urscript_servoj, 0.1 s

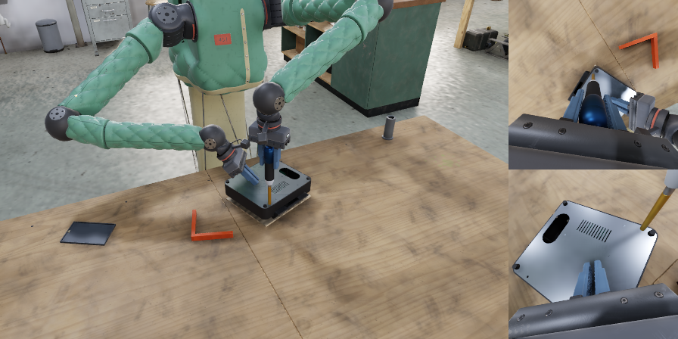R joints 50 57 -72 124 -120 48 5, 654 -130 95, 32 56 -76, 87 -50 0, 7. L joints 105 11 -113 89 -74 71 22, 779 -130 242, -1 1 -100, -77 -64 0, 35. Torso joints 701. Camera 1693 -549 913, -76 31 -57, 39 92 -2
servoj([0.8751, 0.9906, -1.2516, 2.1572, -2.0947, 0.8388, 0.0822]) # right
rq_move(238) # right
servoj([1.8292, 0.1940, -1.9754, 1.5571, -1.2946, 1.2373, 0.3925]) # left
rq_move(175) # left
set_torso([0.701])

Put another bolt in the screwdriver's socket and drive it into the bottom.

servoj([0.8729, 0.9899, -1.2524, 2.1549, -2.0964, 0.8377, 0.0815]) # right
rq_move(235) # right
servoj([1.8258, 0.1925, -1.9781, 1.5559, -1.2979, 1.2345, 0.3925]) # left
rq_move(255) # left
